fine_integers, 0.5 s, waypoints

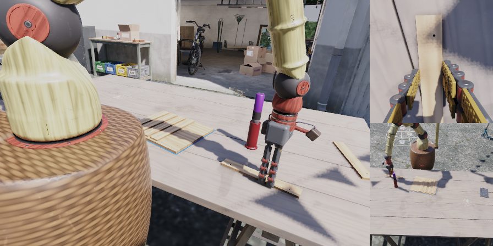R 395 -394 27, -1 0 -100, -98 19 1, 37. Base. Camera -223 -411 437, 82 41 -41, 46 -89 4
39481,-39405,2681,20020,-24175,-105,3732,0,0,0

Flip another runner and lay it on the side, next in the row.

40645,-34957,7533,17728,-25909,-49,3103,1,-1,0
